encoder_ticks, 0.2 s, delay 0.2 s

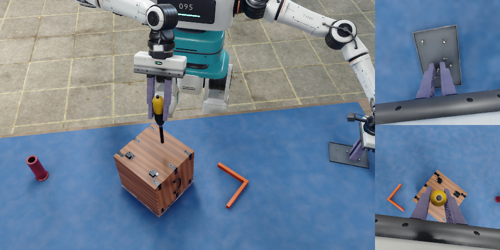R joints 118 6 -99 69 -84 83 -118, 592 1 402, 43 0 -90, 0 -100 0, 30. L joints 64 77 -98 47 -70 62 -129, 342 704 15, 0 -1 -100, -100 7 0, 13. Torso joints 387. Base. Camera 1166 181 1091, -62 -11 -78, -17 98 1
3396,2115,926,2828,1089,2994,704,30,2772,2920,934,2578,1256,2753,581,13,387,0,0,2048

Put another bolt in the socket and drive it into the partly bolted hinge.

3474,2108,908,2998,1140,3078,1071,0,2771,2919,934,2576,1257,2753,580,13,386,0,0,2048
